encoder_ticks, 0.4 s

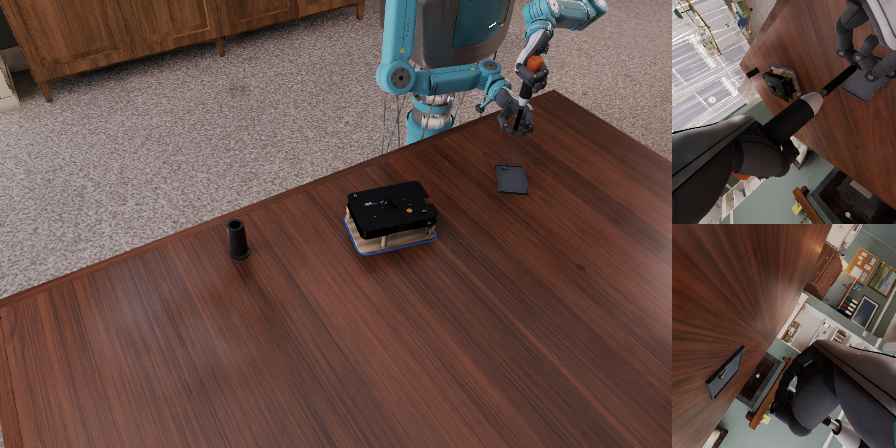R joints 24 24 -70 106 -57 -84 7, 465 -165 854, 60 -77 -21, 79 61 2, 0, tips 18 38 106, 20 51 108, 6 45 64. L joints 63 2 -73 99 12 -55 -46, 518 -172 1027, 95 -16 -27, 23 94 24, 0, tips 37 -65 102, 19 -34 73, 6 -34 72. Torso joints 308. Base. Camera 1139 -1228 1698, -57 40 -72, 57 82 0
2324,2317,1257,3254,1404,1090,2132,0,18,38,106,20,51,108,6,45,64,2770,2066,1220,3175,2184,1428,1530,0,37,-65,102,19,-34,73,6,-34,72,308,0,0,2048

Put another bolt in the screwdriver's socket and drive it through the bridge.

2324,2319,1258,3260,1404,1088,2128,0,18,41,105,20,49,106,6,45,64,2772,2065,1221,3175,2189,1425,1529,0,34,-71,99,22,-46,54,7,-43,52,308,0,0,2048
